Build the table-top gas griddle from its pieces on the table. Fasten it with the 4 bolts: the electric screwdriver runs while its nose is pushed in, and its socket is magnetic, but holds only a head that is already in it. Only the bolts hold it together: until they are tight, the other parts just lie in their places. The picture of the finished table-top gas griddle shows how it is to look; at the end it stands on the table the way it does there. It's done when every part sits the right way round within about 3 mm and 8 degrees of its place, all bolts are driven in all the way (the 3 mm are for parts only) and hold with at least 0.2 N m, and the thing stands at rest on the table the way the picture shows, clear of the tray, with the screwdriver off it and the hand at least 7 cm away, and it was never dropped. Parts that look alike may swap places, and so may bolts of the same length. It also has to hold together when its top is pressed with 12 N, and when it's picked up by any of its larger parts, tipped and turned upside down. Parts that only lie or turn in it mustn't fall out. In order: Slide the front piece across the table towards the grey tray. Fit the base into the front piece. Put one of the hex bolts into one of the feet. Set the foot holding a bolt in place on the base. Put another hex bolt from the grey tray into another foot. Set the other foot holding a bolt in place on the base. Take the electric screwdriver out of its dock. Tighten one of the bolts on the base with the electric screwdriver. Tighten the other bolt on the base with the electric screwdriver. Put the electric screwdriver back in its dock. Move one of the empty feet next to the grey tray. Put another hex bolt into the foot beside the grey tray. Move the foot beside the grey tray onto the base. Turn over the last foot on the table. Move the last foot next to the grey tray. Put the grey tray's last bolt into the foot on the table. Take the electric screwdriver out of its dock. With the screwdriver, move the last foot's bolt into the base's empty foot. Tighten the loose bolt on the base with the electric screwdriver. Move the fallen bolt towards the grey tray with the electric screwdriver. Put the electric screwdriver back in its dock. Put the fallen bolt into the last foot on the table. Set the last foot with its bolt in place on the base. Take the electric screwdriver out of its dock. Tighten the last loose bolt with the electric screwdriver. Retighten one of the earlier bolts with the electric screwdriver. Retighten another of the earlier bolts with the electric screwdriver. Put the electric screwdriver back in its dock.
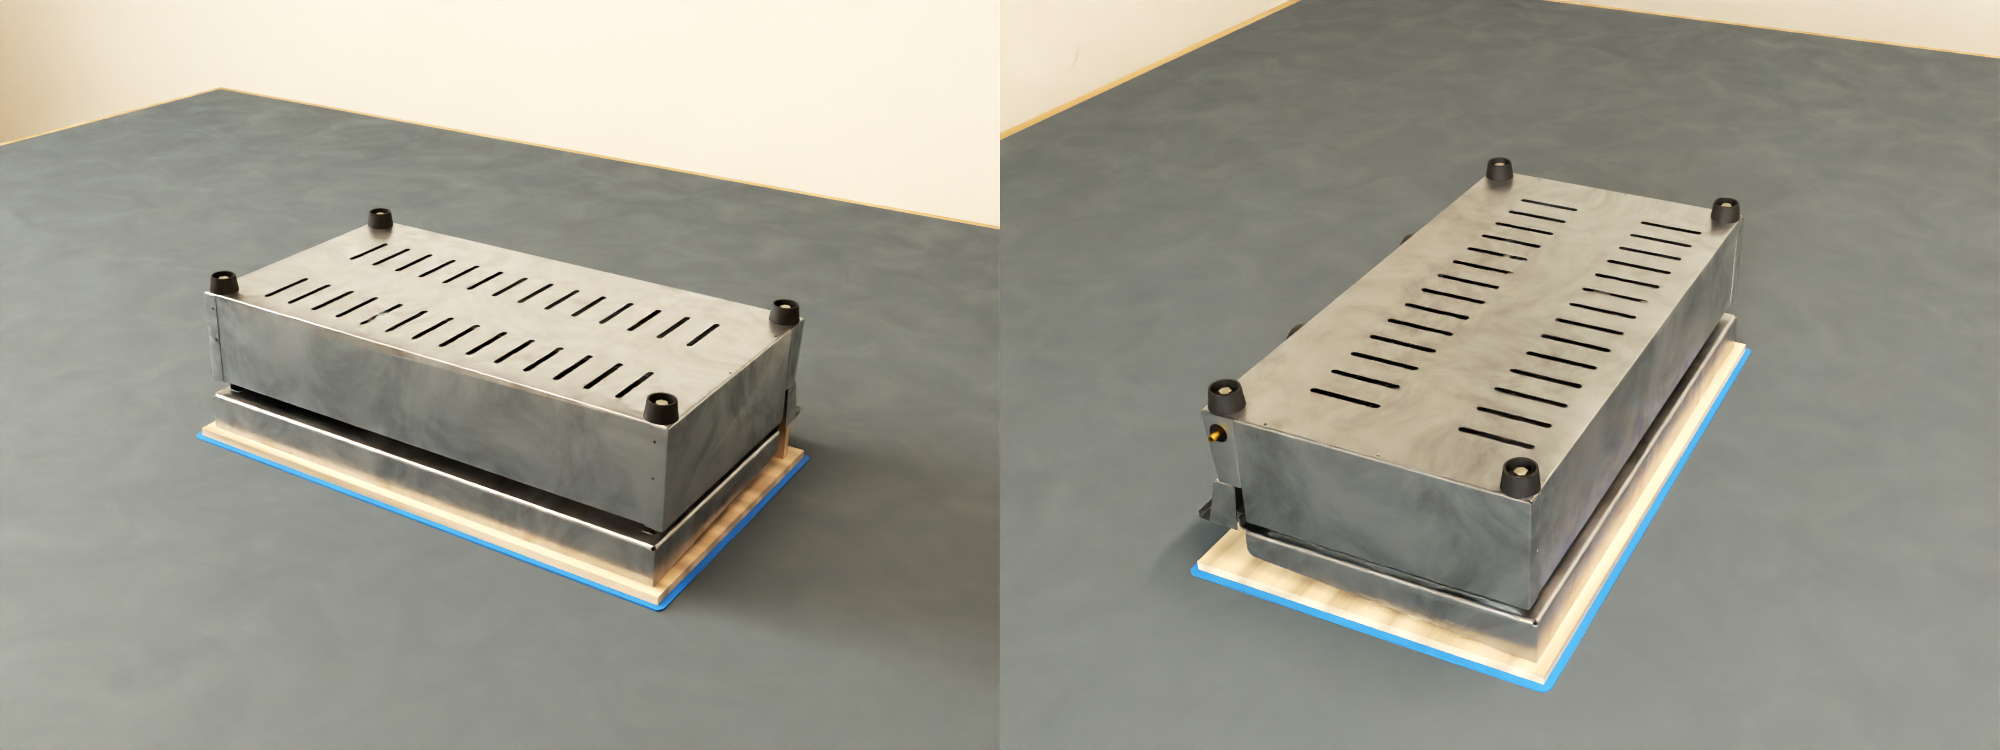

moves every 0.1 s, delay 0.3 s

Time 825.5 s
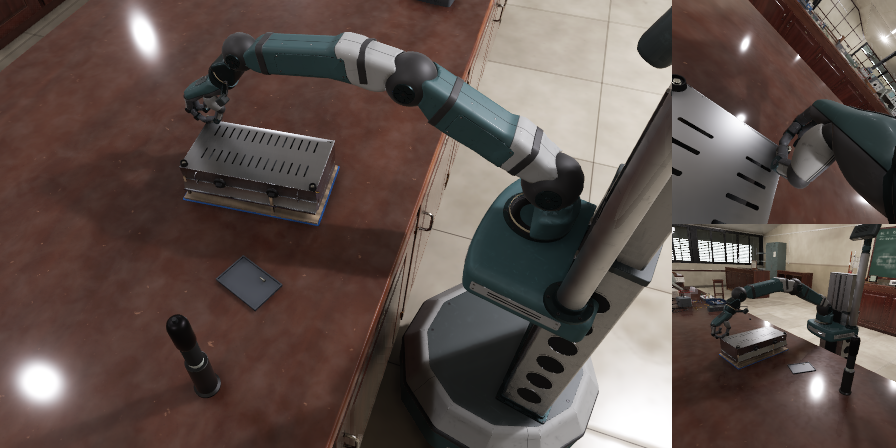C551 R424711503500600500407500536000t518536605i519551607m506544569e535654464

R501502498
R502502499
R502502501
hold
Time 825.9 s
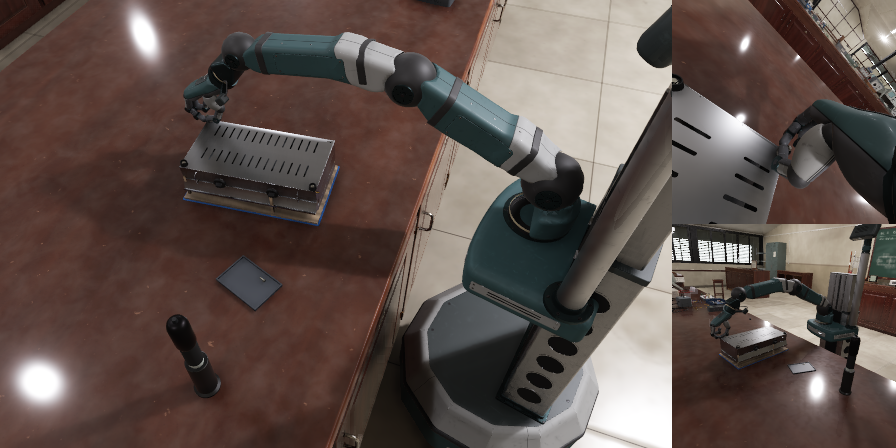C551 R424711503500600500407500536000t517537605i519551607m506544570e535654464

R500503500
hold
hold
hold
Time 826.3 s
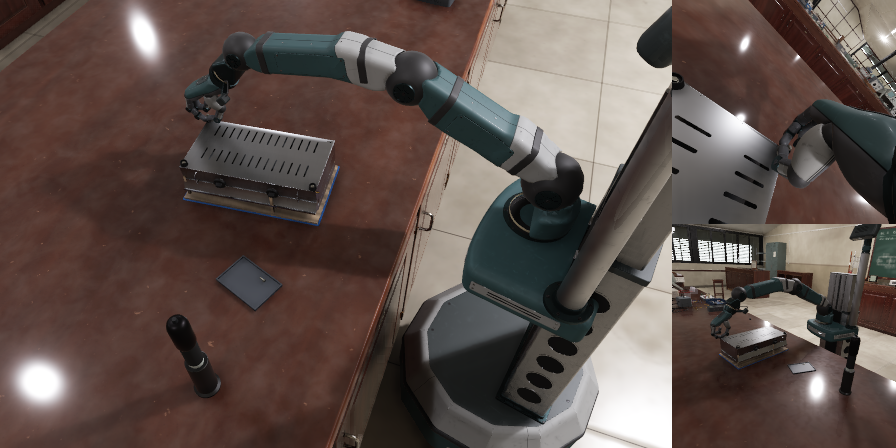C551 R424711503500600500407500536000t517537605i519551607m506544570e535654464

hold
hold
hold
Rt500498501i499503500m500500501
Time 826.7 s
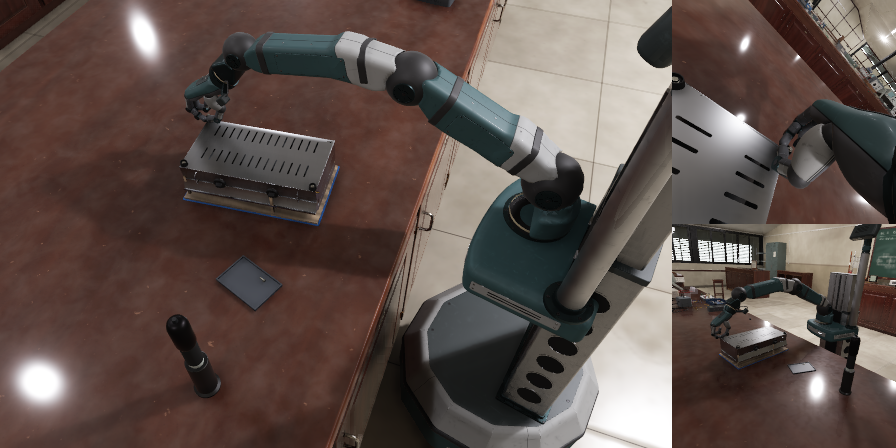C551 R424711503500600500407500536000t517537605i519551607m506544569e535654464

Rt500494502i499510501m500500503
R499502500t500492501i498515501m500500504
Rt500491503i498513501m500500504
Rt500494501
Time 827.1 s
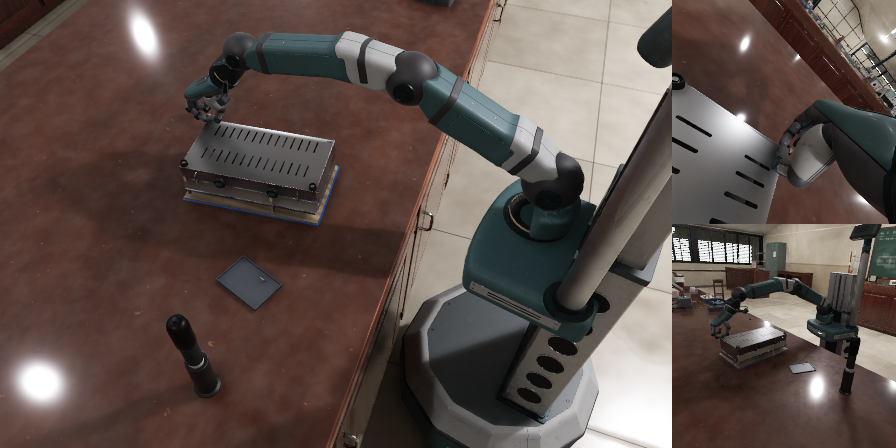C551 R424711503500600500407500536000t518535605i519555607m506544571e535654464

hold
hold
hold
hold
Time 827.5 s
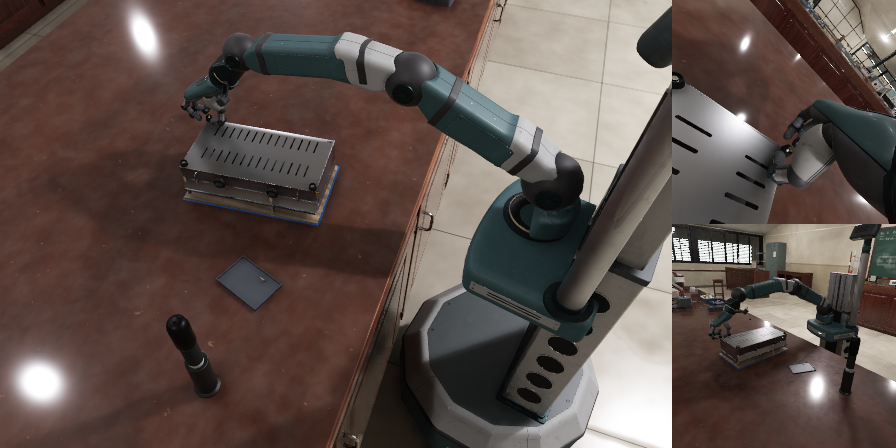C551 R424712503500600500407500536015t518526607i517568608m506544575e535654464

R500500500
R500499500
R501497500
R501492500
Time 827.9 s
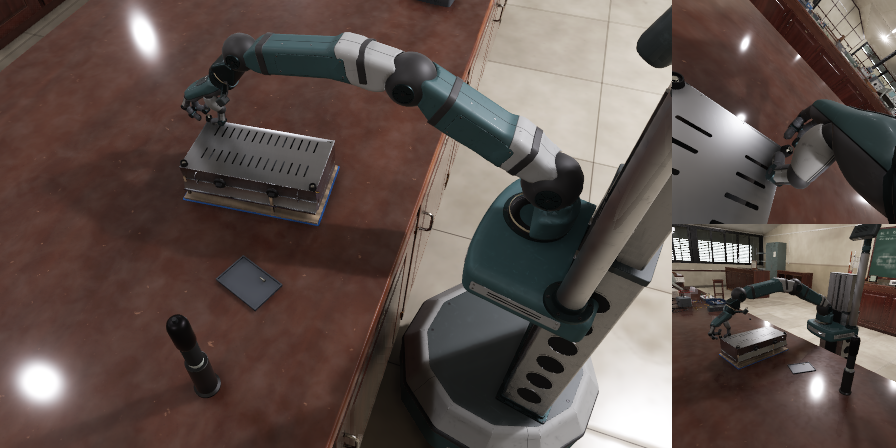C551 R424712503500600500407500536015t518526607i517568608m506544575e535654464

R501488500
R500486500
R500486500
R500487500
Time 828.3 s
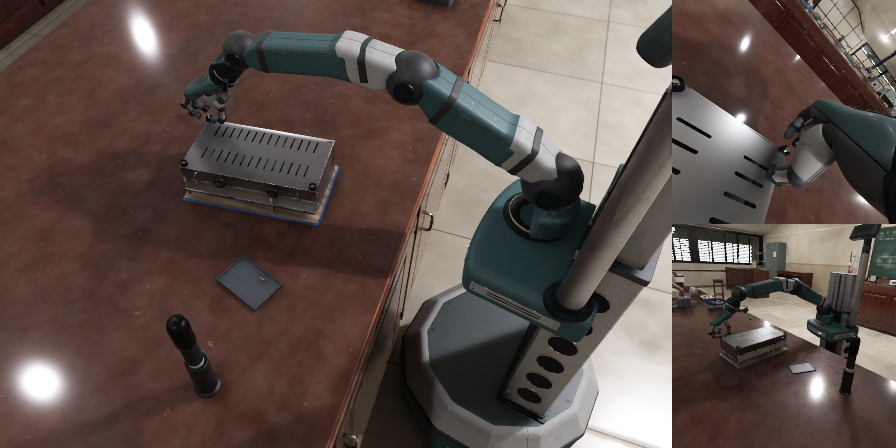C551 R424709503500600500407500536015t518526607i517568608m506544575e535653464

R500488500
R500493500
hold
hold
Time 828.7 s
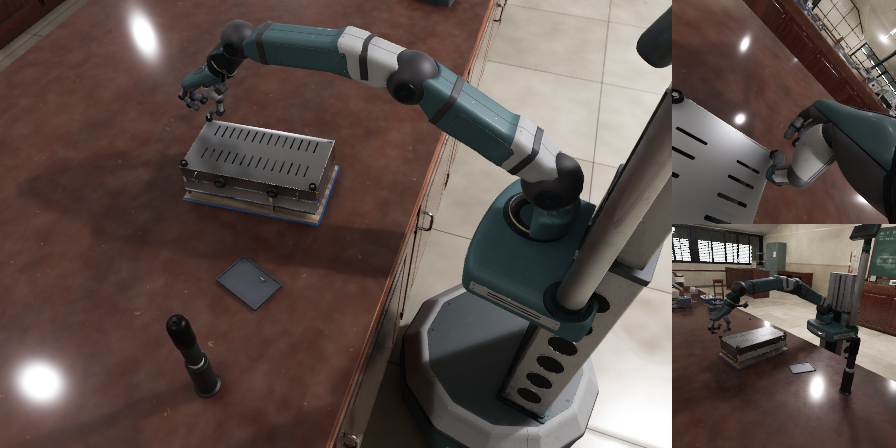C551 R424703503500600500407500536015t518526607i517568608m506544575e535653464

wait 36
R501502505
R503504511500501500500
R504505514500502500500
R504505512500502500500
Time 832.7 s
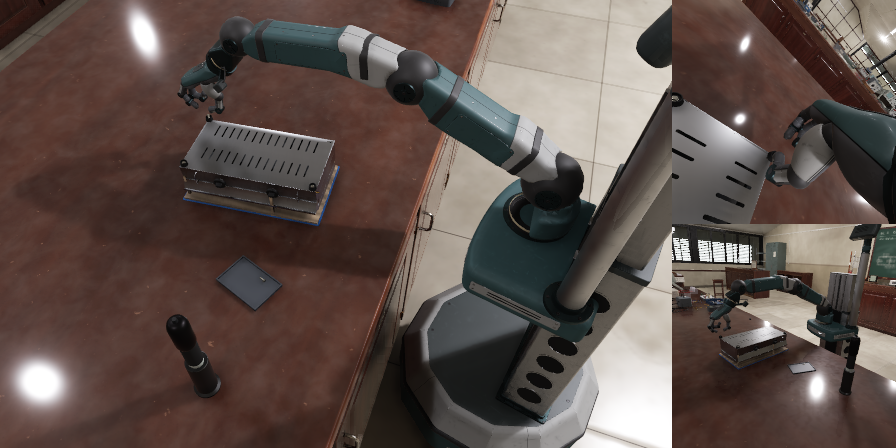C551 R424703503500600500407500536015t518526607i517568608m506544575e535654464

R503503508
R502501504500501500500
hold
R500500500
